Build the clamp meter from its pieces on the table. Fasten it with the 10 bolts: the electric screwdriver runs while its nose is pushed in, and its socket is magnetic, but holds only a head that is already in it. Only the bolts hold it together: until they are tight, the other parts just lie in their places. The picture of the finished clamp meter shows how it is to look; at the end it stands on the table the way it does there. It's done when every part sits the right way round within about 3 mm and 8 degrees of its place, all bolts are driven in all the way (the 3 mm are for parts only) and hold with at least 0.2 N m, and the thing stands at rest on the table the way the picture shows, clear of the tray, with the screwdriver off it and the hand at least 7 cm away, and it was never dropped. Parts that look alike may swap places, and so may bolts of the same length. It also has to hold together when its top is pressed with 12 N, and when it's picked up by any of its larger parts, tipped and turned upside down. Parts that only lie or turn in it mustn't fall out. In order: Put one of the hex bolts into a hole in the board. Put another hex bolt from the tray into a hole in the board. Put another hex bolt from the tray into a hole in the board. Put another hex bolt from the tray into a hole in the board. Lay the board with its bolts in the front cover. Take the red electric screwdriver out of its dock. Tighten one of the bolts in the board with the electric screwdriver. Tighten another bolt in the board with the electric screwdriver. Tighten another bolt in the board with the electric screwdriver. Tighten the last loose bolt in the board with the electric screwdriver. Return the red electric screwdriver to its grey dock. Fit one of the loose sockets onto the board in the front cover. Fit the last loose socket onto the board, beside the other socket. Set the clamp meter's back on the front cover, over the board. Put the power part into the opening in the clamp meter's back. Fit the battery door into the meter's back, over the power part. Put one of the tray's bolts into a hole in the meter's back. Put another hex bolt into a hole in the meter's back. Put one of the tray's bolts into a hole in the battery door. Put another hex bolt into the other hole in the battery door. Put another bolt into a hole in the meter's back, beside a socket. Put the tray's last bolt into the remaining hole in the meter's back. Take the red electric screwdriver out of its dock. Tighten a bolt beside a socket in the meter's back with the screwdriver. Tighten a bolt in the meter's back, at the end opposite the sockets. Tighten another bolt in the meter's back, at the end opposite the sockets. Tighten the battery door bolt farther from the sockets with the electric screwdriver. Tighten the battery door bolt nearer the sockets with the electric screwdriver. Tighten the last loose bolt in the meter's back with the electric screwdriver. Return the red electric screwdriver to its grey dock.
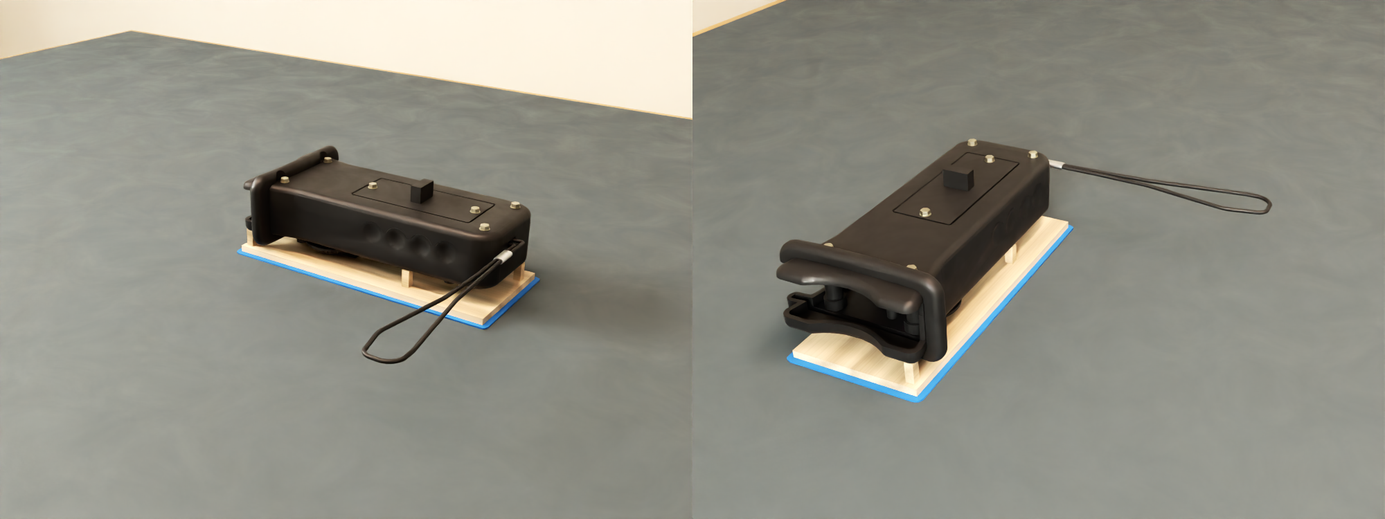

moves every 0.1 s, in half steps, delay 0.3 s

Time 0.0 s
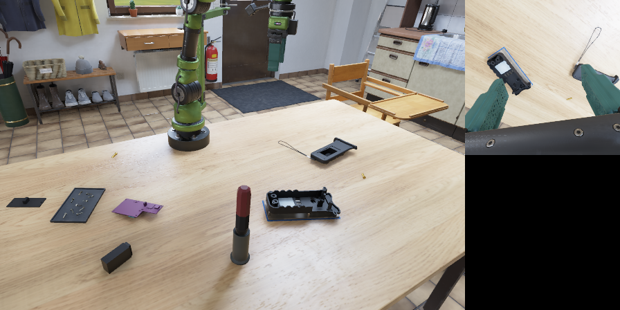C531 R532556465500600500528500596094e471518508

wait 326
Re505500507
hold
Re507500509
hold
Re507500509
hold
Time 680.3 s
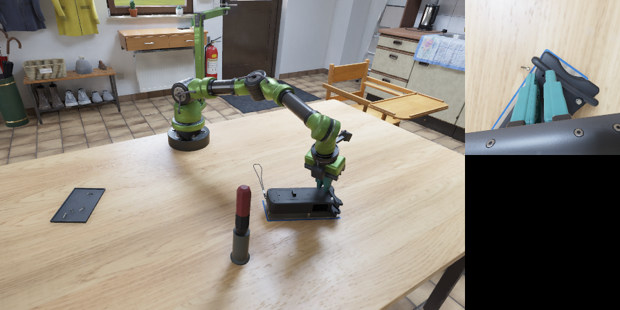C531 R571632422523594526576499435011e522574476

R497468505494490499500
R498474512490476498500
R497484517486464498503
R493496521482452501497
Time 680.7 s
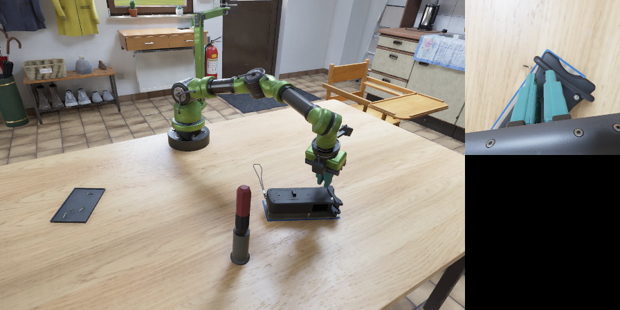C531 R570627422523594526577499437011e521572476

R491506522480444503500
R491512522481442505500e516492538
R491516522481440507500
R491522522483438507500
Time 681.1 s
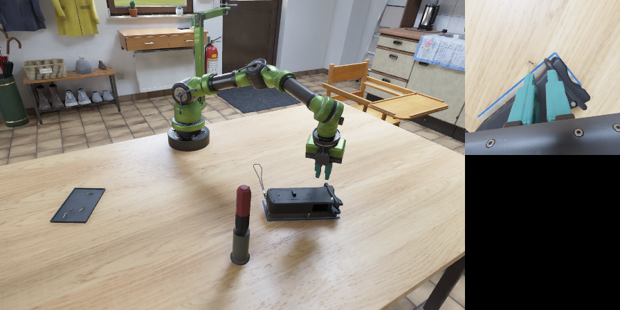C531 R569625427515597519595492469014e523566484

R493526521485440506500
R493532517483444507500
R494534511483448505500
R497540507488464502500
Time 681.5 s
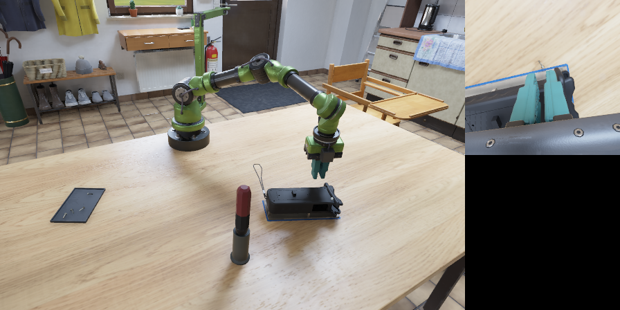C531 R567629431505599511599494510012e526565491

R498544502494484499500
R498542500496494499500e511520508
R500536500
R500524500500500500500
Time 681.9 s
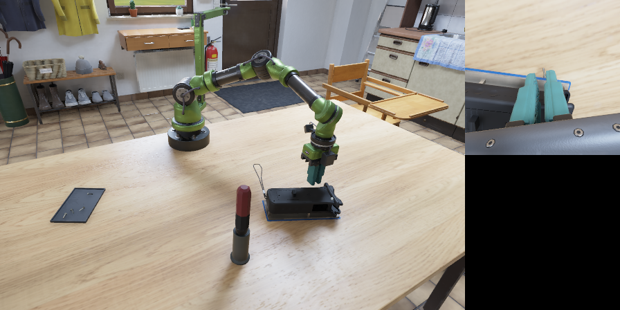C531 R566637433500600501591499542012e528563498

hold
hold
hold
hold
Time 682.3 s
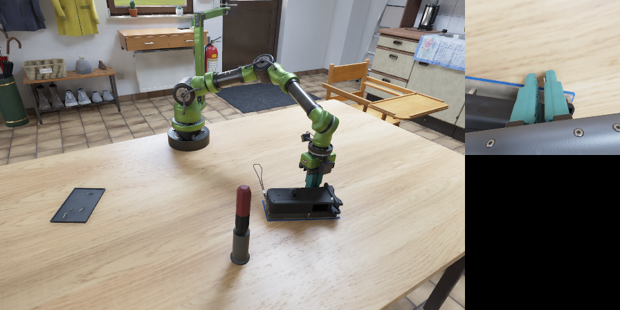C531 R566644433501600500590499543012e529567499

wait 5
R500504500
R502514502
R501522504
R500520502
R500516500
R500508500
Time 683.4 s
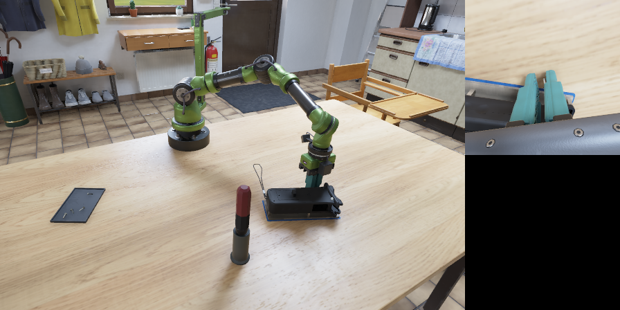C531 R566645433501600500590499543012e529568499

hold
R500500500500500500488
hold
hold
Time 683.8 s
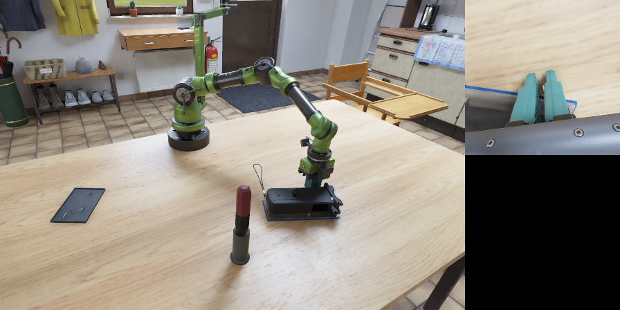C531 R566648434501600500590499543012e530569499

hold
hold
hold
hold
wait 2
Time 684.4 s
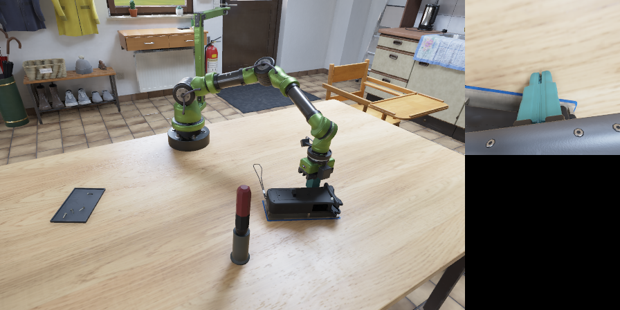C531 R566648434501600500590499543002e530569499

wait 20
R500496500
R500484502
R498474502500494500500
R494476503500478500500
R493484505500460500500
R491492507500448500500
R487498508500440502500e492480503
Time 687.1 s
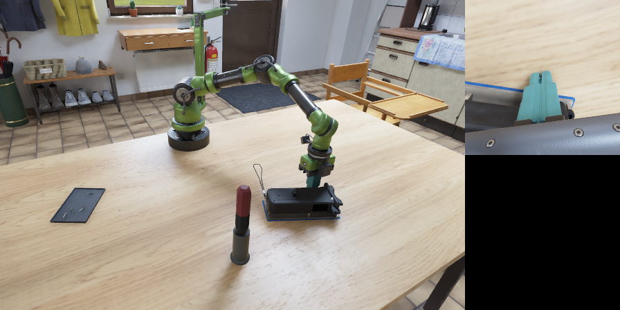C531 R566645434501600500589499545002e529567500

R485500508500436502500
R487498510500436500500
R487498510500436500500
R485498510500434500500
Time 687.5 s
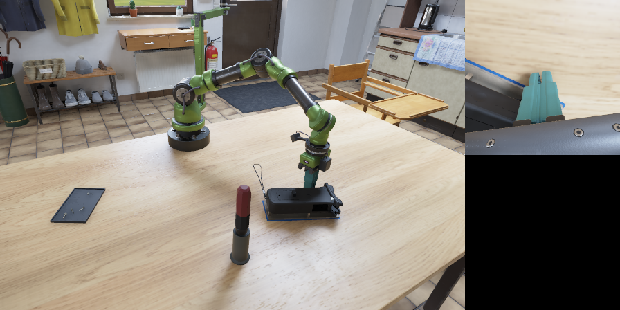C531 R564643435500600500567500575003e527562500

R485498510500434500500
R487498510500436500500e488480498
R487498510500436500500
R485500510500436500500
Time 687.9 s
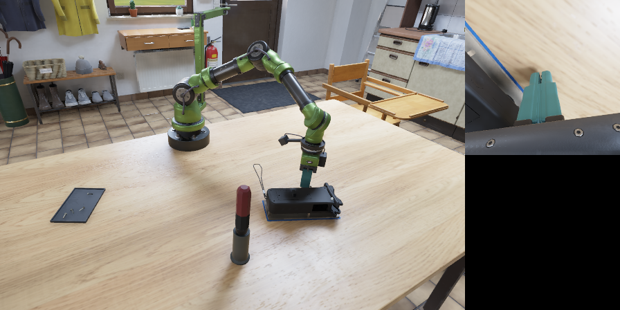C531 R561642437501600500522500597002e524555500

R485498508500436502500
R487498508500438502500
R489500508500446500500
R491504506500456500500
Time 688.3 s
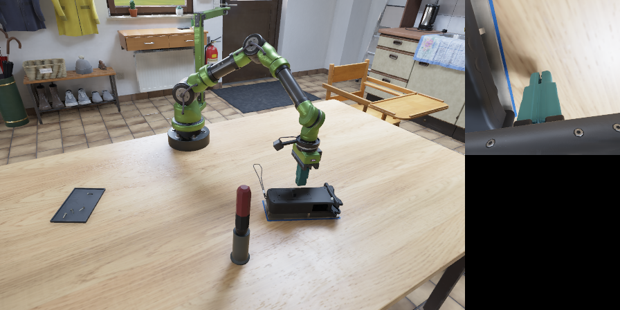C531 R558642440501600500473500596002e520550499

R492516503500470500500e499500496
R496526501500484500500
R498526502
R500518502
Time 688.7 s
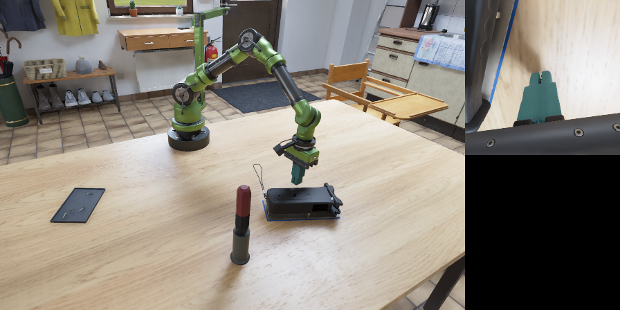C531 R555642441500600500436500577002e516546497

R500512502
R500508500
hold
hold
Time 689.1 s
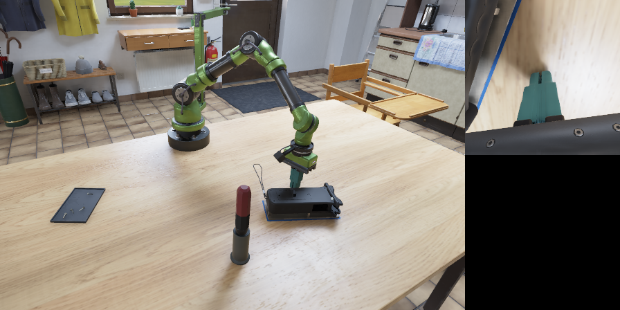C531 R555647442500600500431500572002e518548496

hold
hold
hold
R500504500500500500514
R500504500500500500510
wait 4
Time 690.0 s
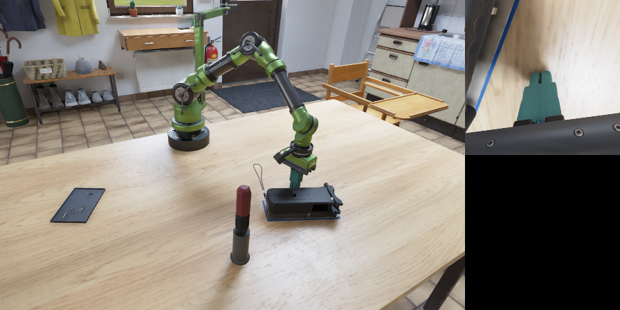C531 R555648442500600500431500572002e518548496

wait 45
R498500500
R500490502500504500500
R500478502502512498500
R503478504504528497500
R505486503503544495500
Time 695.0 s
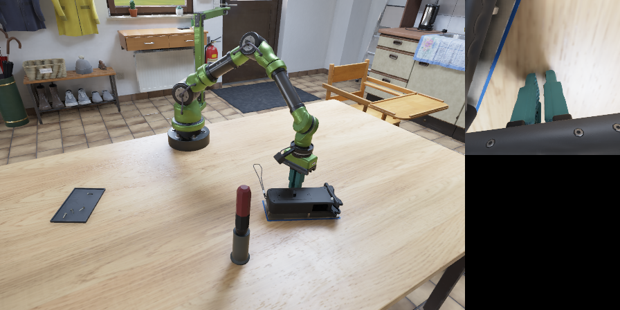C531 R555648442500600500431500572012e518549496

R504492501503554493500
R504492501503560493500e507502517
R504492501503564493500
R504494501501566492500
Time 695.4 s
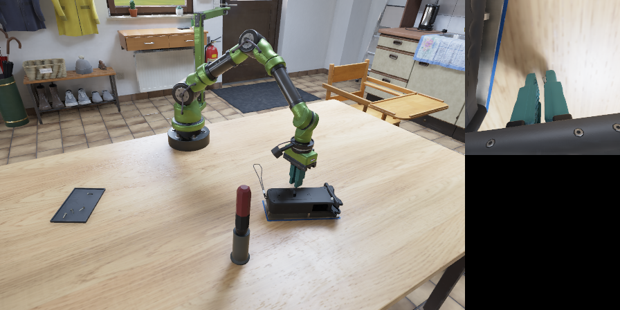C531 R555644442503600502447500585012e517547497

R504492501499564492500
R504492501499564492500
R504492501499564492500e509504531
R502492500499564492500
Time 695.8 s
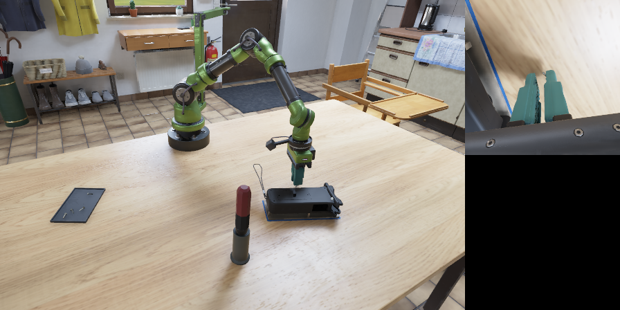C531 R556643442509600501493500600012e518547501

R502494500497564492500
R504494499497566494500
R504494497495566495500e519522544
R502494498493564495500
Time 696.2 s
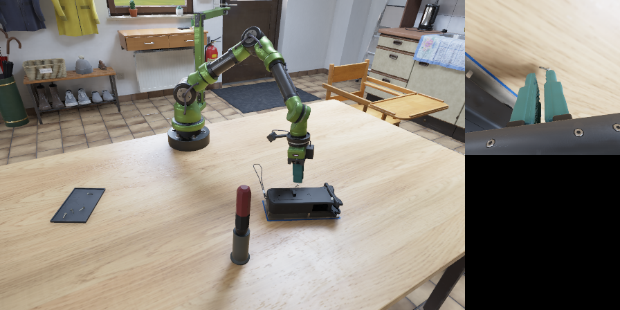C531 R557641443514599494541500591012e520547508

R500494500493564495500
R500494500493566495500
R500494500493566497500
R500492498492564499500e522550539
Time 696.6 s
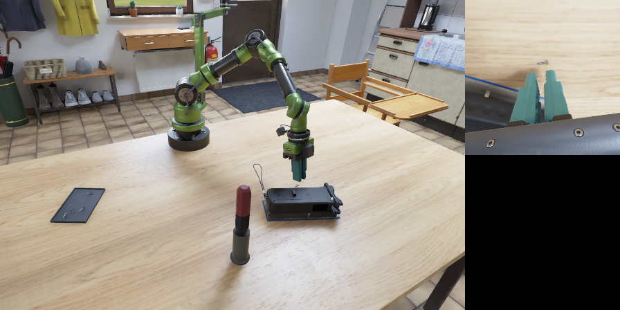C531 R557639442513598484580500560012e523551517

R498492498492564499500
R498492500492564499500
R498492500492566501500
R498492502492566501500
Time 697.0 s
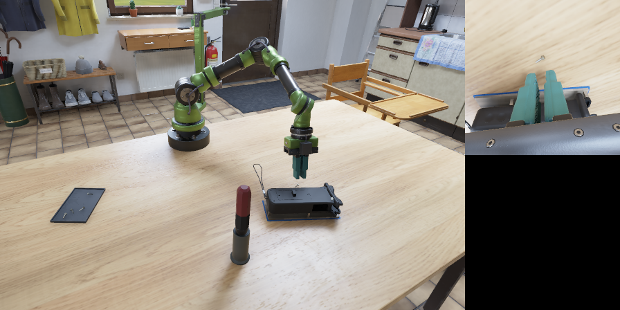C531 R557638442503596473600500508012e528562528

R496492503492564503500e516550499
R496496503494562503500
R496508503494554503500
R496520503496542503500
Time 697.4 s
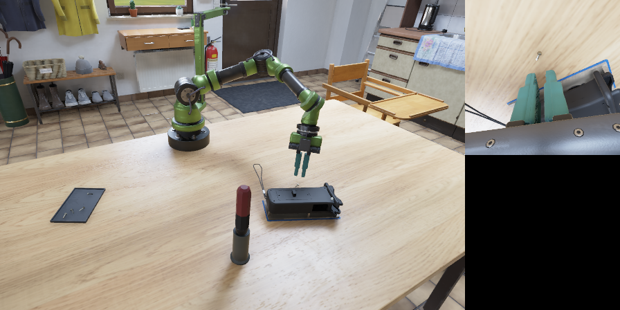C531 R557636443489595470594499465012e531570530

R498530502498524502500
R498532500
R500520502500502500500
R500506500500500500500
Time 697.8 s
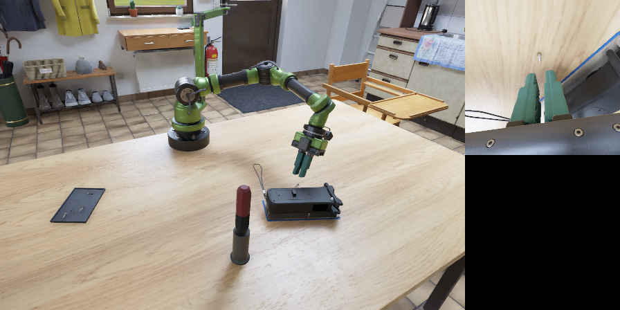C531 R556637443475593473572499431012e534579527

hold
hold
hold
hold
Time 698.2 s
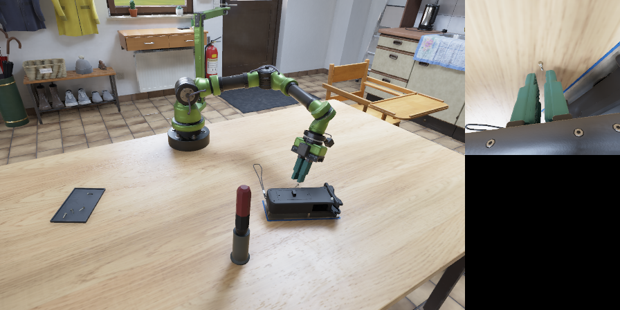C531 R556642443473593474569500428012e534582526

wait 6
R500500500498500500500
R500500502493500507500
R500498502486500514500
R502496500479500522500
R502494500472500529500e502554516
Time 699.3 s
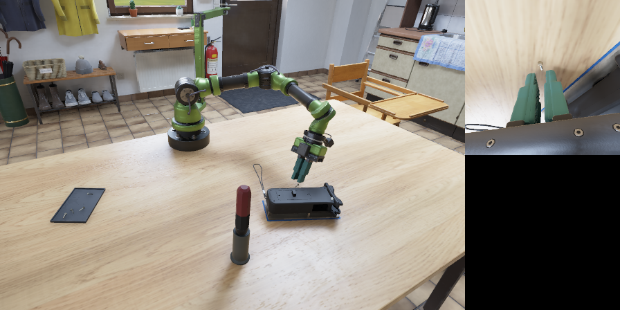C531 R556642443473592473569499428012e534582527

R502492502470498531500
R502492502472498529500
R500492500477500524500
R500496500484500517500
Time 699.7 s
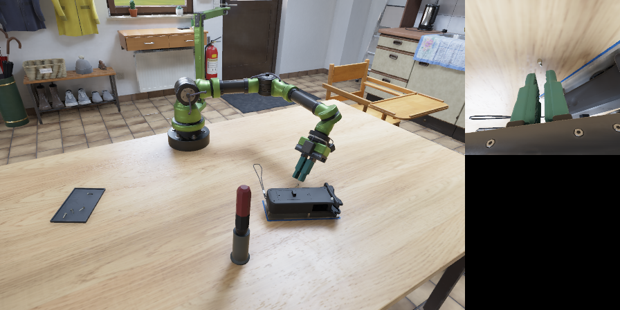C531 R557641444457580458569499428012e535590530

R500498500
R500500500498500502500
hold
R500500500
